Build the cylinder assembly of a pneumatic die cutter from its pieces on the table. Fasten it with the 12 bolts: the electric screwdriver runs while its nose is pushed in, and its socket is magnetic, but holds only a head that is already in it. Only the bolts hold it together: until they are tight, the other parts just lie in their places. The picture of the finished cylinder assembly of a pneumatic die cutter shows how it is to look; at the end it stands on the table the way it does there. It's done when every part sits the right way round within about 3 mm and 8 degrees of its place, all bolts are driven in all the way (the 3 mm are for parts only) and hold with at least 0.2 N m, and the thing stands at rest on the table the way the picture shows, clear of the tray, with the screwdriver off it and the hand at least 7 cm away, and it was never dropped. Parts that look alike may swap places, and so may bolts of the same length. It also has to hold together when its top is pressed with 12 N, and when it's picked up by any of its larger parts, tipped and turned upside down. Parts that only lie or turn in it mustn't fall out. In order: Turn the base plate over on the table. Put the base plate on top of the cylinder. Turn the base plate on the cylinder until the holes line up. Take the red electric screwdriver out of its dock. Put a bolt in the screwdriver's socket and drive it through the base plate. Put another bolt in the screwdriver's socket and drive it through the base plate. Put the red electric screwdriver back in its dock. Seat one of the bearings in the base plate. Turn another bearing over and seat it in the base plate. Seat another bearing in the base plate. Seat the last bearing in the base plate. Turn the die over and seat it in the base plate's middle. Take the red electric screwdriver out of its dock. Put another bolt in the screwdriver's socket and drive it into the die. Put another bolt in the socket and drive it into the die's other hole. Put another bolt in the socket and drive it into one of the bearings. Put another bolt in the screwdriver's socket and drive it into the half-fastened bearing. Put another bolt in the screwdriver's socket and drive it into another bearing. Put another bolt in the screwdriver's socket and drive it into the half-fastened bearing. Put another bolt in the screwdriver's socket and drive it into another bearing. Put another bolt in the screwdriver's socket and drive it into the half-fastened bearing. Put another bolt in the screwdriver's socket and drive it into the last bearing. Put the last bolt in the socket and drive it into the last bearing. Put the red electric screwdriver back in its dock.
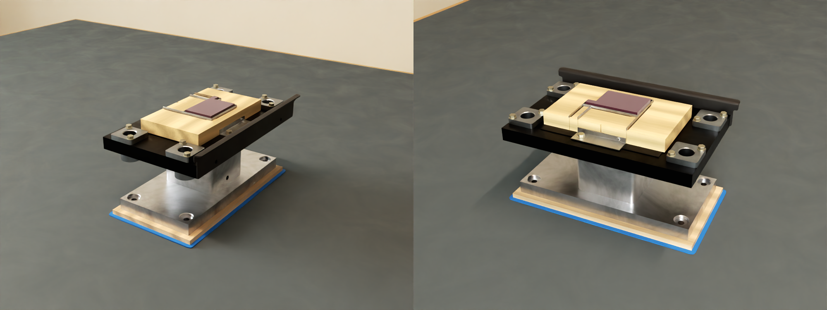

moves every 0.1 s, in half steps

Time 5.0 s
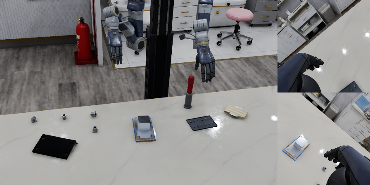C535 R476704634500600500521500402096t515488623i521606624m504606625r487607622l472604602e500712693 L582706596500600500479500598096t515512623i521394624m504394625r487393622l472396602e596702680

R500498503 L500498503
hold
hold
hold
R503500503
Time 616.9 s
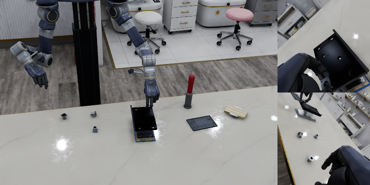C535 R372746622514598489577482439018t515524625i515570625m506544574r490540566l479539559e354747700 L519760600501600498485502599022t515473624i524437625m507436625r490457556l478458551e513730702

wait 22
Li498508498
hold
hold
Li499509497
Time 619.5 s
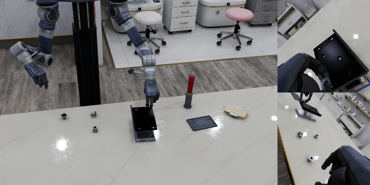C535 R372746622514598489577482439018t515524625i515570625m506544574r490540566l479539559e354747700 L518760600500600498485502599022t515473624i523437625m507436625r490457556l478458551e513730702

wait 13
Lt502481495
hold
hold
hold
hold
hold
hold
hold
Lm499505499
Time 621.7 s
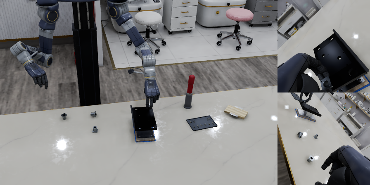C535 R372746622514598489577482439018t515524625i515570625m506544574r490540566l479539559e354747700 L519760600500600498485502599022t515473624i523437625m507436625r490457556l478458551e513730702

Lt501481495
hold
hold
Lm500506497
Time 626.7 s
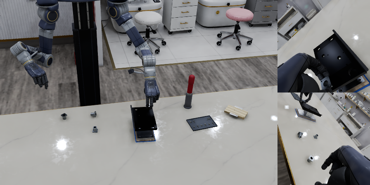C535 R372746622514598489577482439018t515524625i515570625m506544574r490540566l479539559e354747700 L519760600500600496486504599022t515473624i523436625m506436625r490457556l478458551e513731703

L500500503496502499500
L499500501
hold
hold
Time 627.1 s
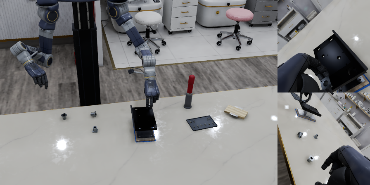C535 R372746622514598489577482439018t515524625i515570625m506544574r490540566l479539559e354747700 L518760600501600495487505599022t515472624i523436625m506436625r490457556l478458551e513731704

L500500503
hold
L499500504t502481494i499509497
hold
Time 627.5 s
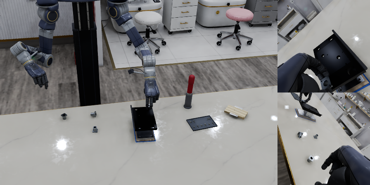C535 R372746622514598489577482439018t515524625i515570625m506544574r490540566l479539559e354747700 L518761601501600495487505599022t515472624i524436625m506435626r490457556l478458551e513732704

L497498503
hold
L497498500
L500498500499500501500t502482495
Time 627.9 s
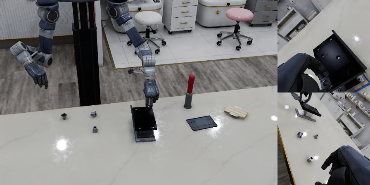C535 R372746622514598489577482439018t515524625i515570625m506544574r490540566l479539559e354747700 L518761600501600495487505599021t514472624i524436625m506435626r490457556l478458551e512732704

hold
L501500501m500507497
L501500501
hold
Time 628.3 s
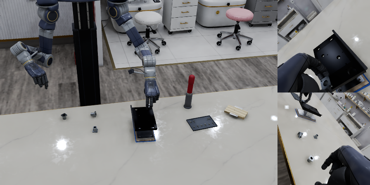C535 R372746622514598489577482439018t515524625i515570625m506544574r490540566l479539559e354747700 L518761600500600494487506599022t514472624i524436625m506435625r490457556l478458551e512732704

L499500501
L499502501
hold
hold
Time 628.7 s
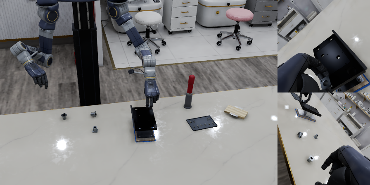C535 R372746622514598489577482439018t515524625i515570625m506544574r490540566l479539559e354747700 L518761600500600494487506599022t514472624i524436625m507435625r490457556l478458551e512732705

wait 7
Lt502486496i499507498m500505498
Lt501495499i500502499m500502499
Lt500501500i500499500m500499500
Lt500502500i500498500m500498500
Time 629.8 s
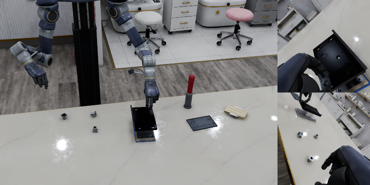C535 R372746622514598489577482439018t515524625i515570625m506544574r490540566l479539559e354747700 L518761600500600494487506599024t514474625i524435625m507434625r490457556l478458551e512732705

L500500503t500503500i500497500m500496500
Lt500504500i500496500m500496500
Li500495500m500496500r500502504l501502503
Lr500501503l500501503
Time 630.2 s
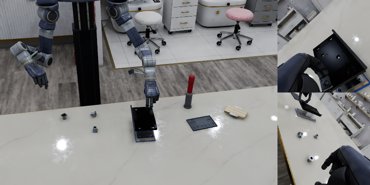C535 R372746622514598489577482439018t515524625i515570625m506544574r490540566l479539559e354747700 L518761600500600494487506599033t514478624i524430625m507430625r490458558l478459553e512732705

Lr500502507l501502506
Lt501500500r500500504l500501504
Lr500500504l500500503
Lr500500502l500500502
Lt500504500i500496500m500496500r500500502
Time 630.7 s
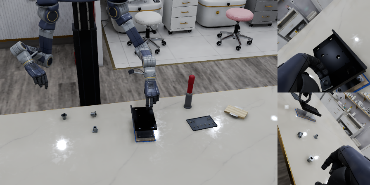C535 R372746622514598489577482439018t515524625i515570625m506544574r490540566l479539559e354747700 L518761601500600494487506599034t515478624i524429625m507429625r490459564l478460558e512732705

L500492500
L500484500r500501501l501500501
L499474499
L497466497r500501501e514484489
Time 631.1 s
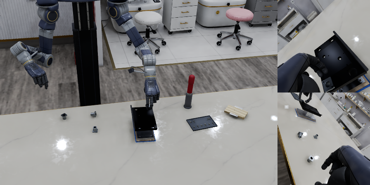C535 R372746622514598489577482439018t515524625i515570625m506544574r490540566l479539559e354747700 L518758600500600494487506599042t515482624i524425625m507425625r490460565l479461559e513731704

L497472500
L499482501
L500490503
hold
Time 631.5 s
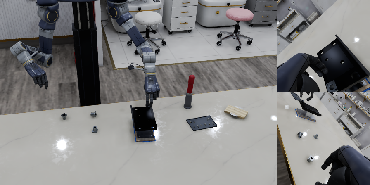C535 R372746622514598489577482439018t515524625i515570625m506544574r490540566l479539559e354747700 L518754600500600494487506599042t515482624i524425625m507425625r490460566l479461559e515729703

hold
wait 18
L499500501t500495500i500504500m500504500
L499502501i500502500m499502500
L500506503t501490499i499504500m499505499r500500498l500500498
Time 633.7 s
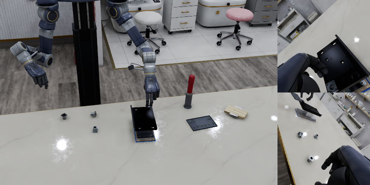C535 R372746622514598489577482439018t515524625i515570625m506544574r490540566l479539559e354747700 L518755600500600494487506599036t515478624i524427625m507427625r490460566l479461559e515729703

L501512504t501484497i499507499m499508498r500500497
L501518504t501484496i499509499m500509498l500500497
L499520504t499506501i501499500m500498501r500500502l500500502
L499518504r500500502l500500502
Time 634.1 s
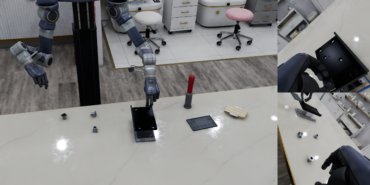C535 R372746622514598489577482439018t515524625i515570625m506544574r490540566l479539559e354747700 L518758600500600494487506599016t516465622i523434625m506434624r490460564l479461557e514731704

L499514504r500500502
L499508504r500500501
hold
L499500501
